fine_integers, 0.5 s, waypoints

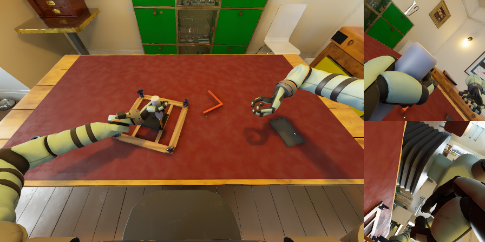R 471 -272 171, 13 91 -40, -99 13 -3, 2, tips 14 29 91, 15 50 92, 5 37 62. L 463 46 175, -24 -97 6, -97 24 -6, 0, tips 30 -55 85, 16 -29 61, 4 -28 60. Base. Head 0 46. Camera 167 -1 541, 55 0 -84, 0 -100 0
47120,-27174,17104,-13994,15592,8891,158,1450,2903,9052,1512,4983,9153,537,3660,6198,46304,4641,17481,9642,-13020,10940,0,3001,-5496,8546,1605,-2904,6078,435,-2801,6008,0,0,0,-19,8023

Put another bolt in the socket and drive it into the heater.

47152,-27159,17119,-13986,15589,8893,161,1464,2952,9092,1517,4926,9167,534,3670,6221,46333,4867,17113,9617,-12979,10960,0,2896,-5894,8254,1804,-3704,4478,392,-3799,4704,2,-19,-3,-44,8019
